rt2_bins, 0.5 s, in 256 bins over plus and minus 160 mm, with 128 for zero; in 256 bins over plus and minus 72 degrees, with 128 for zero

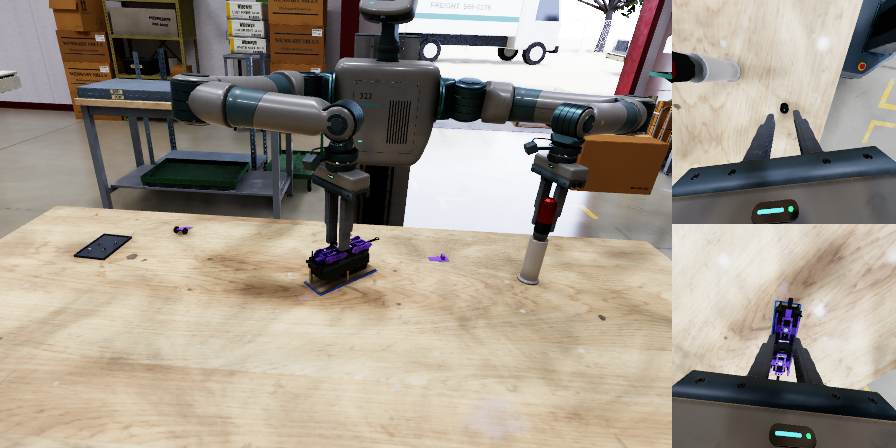R 567 -101 99, 0 0 -100, -73 -68 0, 32. L 384 408 86, 0 -1 -100, -95 -31 0, 35. Base. Camera 1369 -67 527, -90 -4 -44, -7 100 4

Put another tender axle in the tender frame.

0 128 127 123 128 128 128 201 128 128 128 128 128 128 186 128 128 128
